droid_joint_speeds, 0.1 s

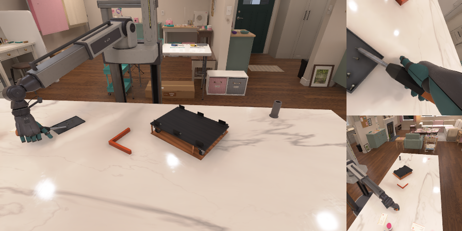R joints 22 76 276 16 -67 -82, 754 -257 10, -13 -34 -93, 58 73 -35, 0, tips 66 96 79, 21 41 86, 5 32 79, -11 31 74, -28 38 72. Torso joints 685. Base. Camera 1413 464 573, -85 -7 -52, -8 100 -1

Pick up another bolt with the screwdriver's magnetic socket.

[-0.01, -0.02, -0.070, 0.00, 0.02, 0.00, 1.00, 0.000, 0.000, 0.000, 0.000, 0.000, 0.000, 0.000, 0.000, 0.000, 0.000, 0.000, 0.000, 0.000, 0.000, 0.000, 0.000, 0.000, 0.000, 0.00]
